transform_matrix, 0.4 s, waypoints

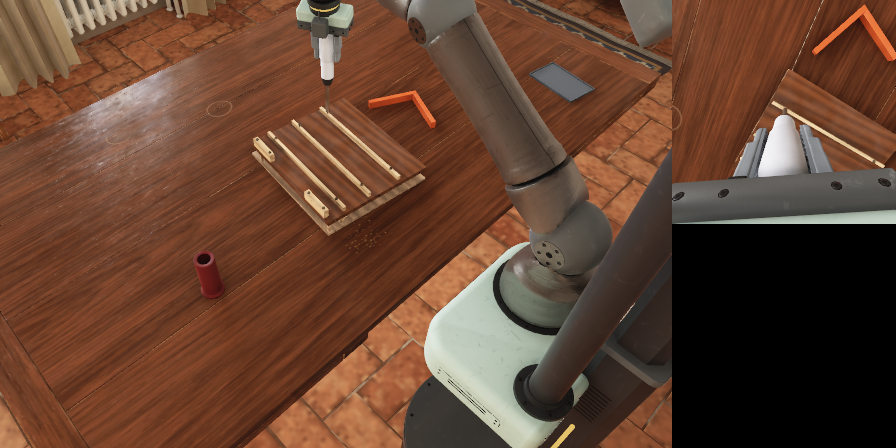R 708 -105 219, 6 -10 -99, -87 -50 0, 34. Base. Camera -118 625 963, 47 -43 -77, -68 -74 0
matrix: 0.493 -0.868 0.058 0.708 -0.863 -0.496 -0.098 -0.105 0.114 -0.002 -0.994 0.219; gripper: 0.034
base: 0.000 0.000 0.000

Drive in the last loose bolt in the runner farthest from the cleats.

matrix: 0.492 -0.869 0.058 0.708 -0.863 -0.496 -0.096 -0.105 0.112 -0.003 -0.994 0.211; gripper: 0.024
